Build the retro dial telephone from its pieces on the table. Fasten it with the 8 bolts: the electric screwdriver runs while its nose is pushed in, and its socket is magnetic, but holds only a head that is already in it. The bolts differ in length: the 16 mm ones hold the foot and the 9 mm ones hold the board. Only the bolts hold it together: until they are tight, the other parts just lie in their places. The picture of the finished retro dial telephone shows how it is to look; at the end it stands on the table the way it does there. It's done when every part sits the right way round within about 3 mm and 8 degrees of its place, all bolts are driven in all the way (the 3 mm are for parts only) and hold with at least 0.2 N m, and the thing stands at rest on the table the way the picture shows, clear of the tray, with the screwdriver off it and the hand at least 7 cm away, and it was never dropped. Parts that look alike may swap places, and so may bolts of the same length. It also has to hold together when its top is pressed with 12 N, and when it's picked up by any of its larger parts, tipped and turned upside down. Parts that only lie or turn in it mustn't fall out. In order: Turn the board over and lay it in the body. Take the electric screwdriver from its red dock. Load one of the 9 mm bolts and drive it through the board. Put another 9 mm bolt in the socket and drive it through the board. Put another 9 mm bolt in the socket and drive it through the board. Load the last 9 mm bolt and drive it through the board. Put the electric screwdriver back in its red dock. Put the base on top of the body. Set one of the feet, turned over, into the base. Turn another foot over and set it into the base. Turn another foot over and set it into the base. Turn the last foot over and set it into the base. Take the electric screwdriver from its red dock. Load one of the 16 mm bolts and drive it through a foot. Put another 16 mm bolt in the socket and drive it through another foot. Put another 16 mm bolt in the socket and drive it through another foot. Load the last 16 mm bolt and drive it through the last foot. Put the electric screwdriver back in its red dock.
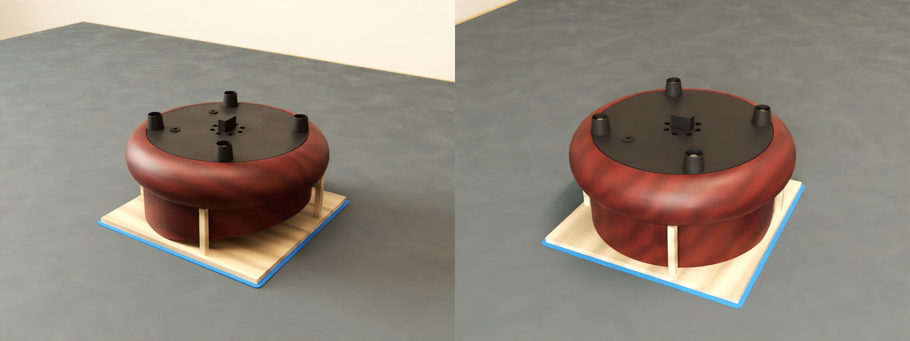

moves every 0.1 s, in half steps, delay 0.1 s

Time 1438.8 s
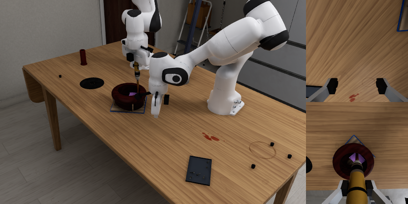C532 R484661591504600501566498425030e482552694 L511689529500600499514501599070e612577520

hold
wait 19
R498500504498500497500
R492500509495500496500
R490500513494500495500
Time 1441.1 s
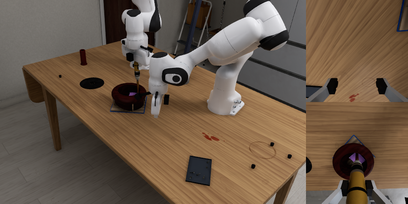C532 R484661592505600499566496425030e483552695 L511689529500600499514501599070e611577520

R488500511494500495500
R490500513495500496500
R490500513495500496500
R490500513496500495500
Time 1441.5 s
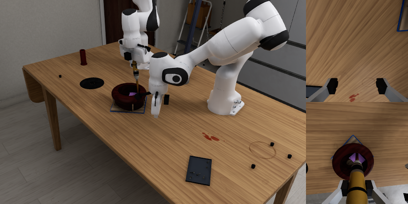C532 R482662594510599493566488426030e484551698 L511689529500600499514501599070e612577520

R488500511498500497500
R490500513499500498500
R488500514498500497500
R488502514499500498500
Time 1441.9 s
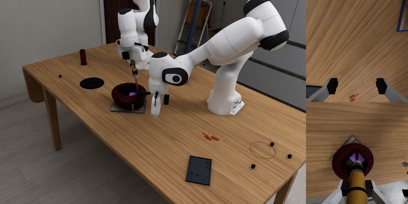C532 R479662597516598488565481426030e484551701 L511689529500600499514501599070e612577520

R488502514499500498500
R488502514500500500500
R488502514500500500500
R488504514500500500500
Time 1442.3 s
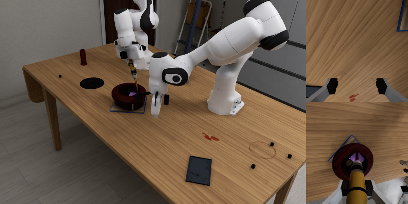C532 R477663599520596482564473428030e485550704 L511689529500600499514501599070e612577520

R488504514500500500500
R490504513501500502500
R490504513501500502500
R493504510
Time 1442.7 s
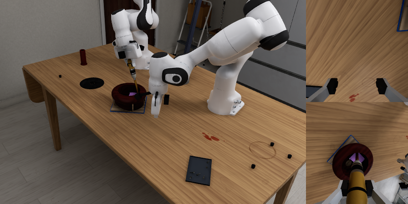C532 R476663601524594477562467429030e485550706 L511689529500600499514501599070e612577520

hold
R496502505
hold
hold
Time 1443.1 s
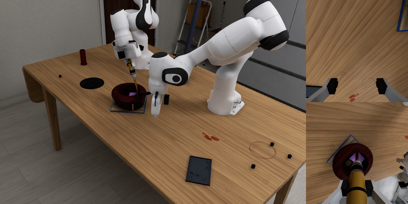C532 R475664601525594476562465430030e485550706 L511689529500600499514501599070e611577520

hold
hold
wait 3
R500500503
R500500500
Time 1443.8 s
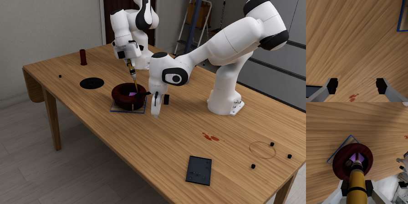C532 R475664602525594476562465430030e485550706 L511689529500600499514501599070e611577520

R500500500
R500500500
R502500499
R502498499504500502500
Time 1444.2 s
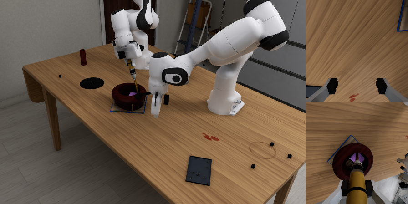C532 R476663601524594477562467429030e485550706 L511689529500600499514501599070e611577520

R502498499
R503498498
hold
hold
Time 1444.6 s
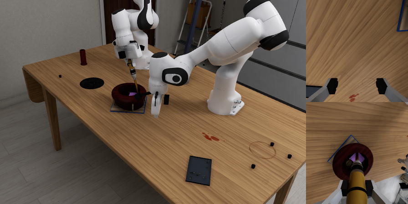C532 R476663600523595479563469429030e485550705 L511689529500600499514501599070e612577520

hold
hold
hold
hold
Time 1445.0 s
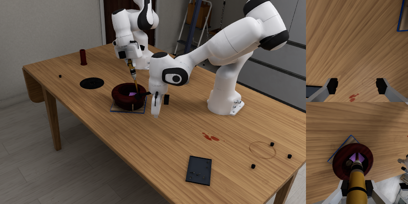C532 R476663600523595479563469429030e485550705 L511689529500600499514501599070e612577520

hold
hold
hold
hold
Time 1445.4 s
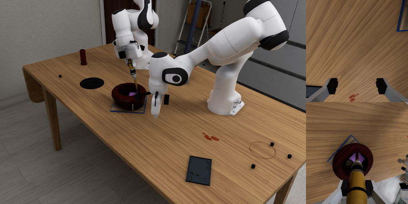C532 R476663600523595479563469429030e485550705 L511689529500600499514501599070e612577520

hold
hold
hold
hold
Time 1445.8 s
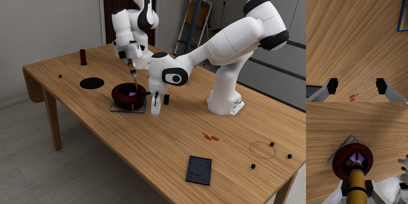C532 R476663600523595479563469429030e485550705 L511689529500600499514501599070e612577520

hold
hold
hold
hold
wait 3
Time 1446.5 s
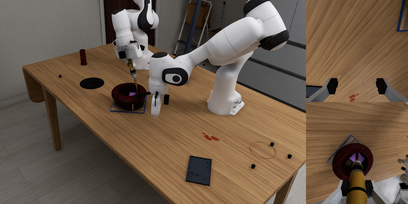C532 R476663600523595479563469429030e485550705 L511689529500600499514501599070e612577520

hold
hold
hold
hold
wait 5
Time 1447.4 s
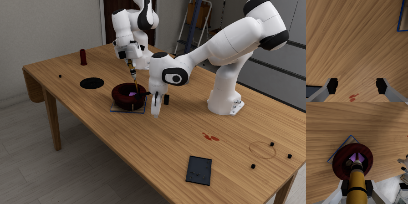C532 R476663600523595479563469429030e485550705 L511689529500600499514501599070e612577520

hold
hold
hold
hold
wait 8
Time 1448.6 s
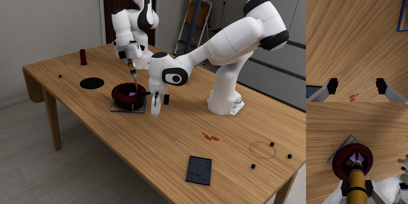C532 R476663600523595479563468429030e485550705 L511689529500600499514501599070e612577520

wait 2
R502498499504500502500
R504498495506500505500
R505498494508498507500
R505498494508498507500
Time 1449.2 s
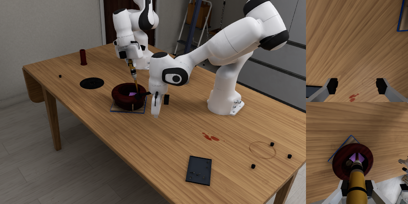C532 R477663599521596481563472428030e485550705 L511689529500600499514501599070e612577520

R505498494508500507500
R505498494508500507500
R505498494509500508500
R505500494509500508500
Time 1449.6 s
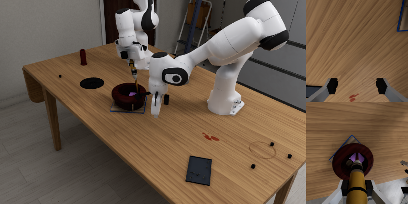C532 R479662598518597485564477427030e485550703 L511689529500600499514501599070e611577520

R502500496508500507500
R498502501
R496502505
R495502506
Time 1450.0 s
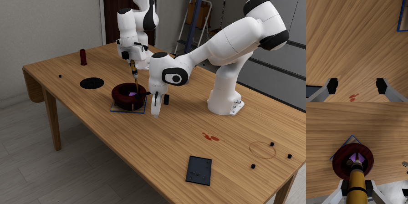C532 R479662597516598488565481426030e484550702 L511689529500600499514501599070e611577520

R495502506
R495502506
R495502506
R495502506
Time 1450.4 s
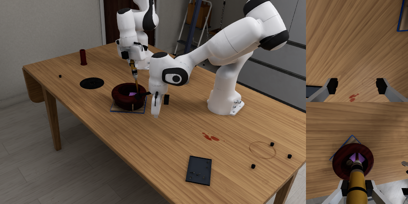C532 R479662597516598487565479427030e485550702 L511689529500600499514501599070e612577520

R495502506
R493502508
hold
hold
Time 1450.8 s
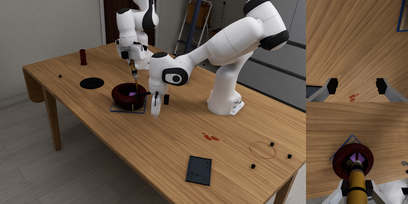C532 R479662597517598486565479427030e485550703 L511689529500600499514501599070e611577520

hold
hold
hold
hold
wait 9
